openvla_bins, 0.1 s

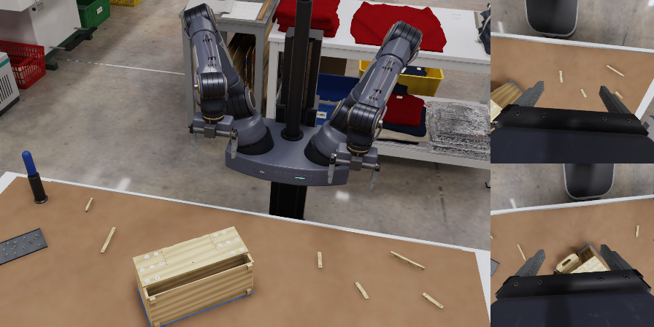R -94 -38 1441, -2 79 62, 98 15 -16, 110. L 313 54 1410, -2 78 62, 98 14 -15, 110. Base. Camera 1186, 2 -79 -62

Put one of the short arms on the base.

128 128 128 128 128 128 255 130 139 123 128 124 125 162 128 128 128
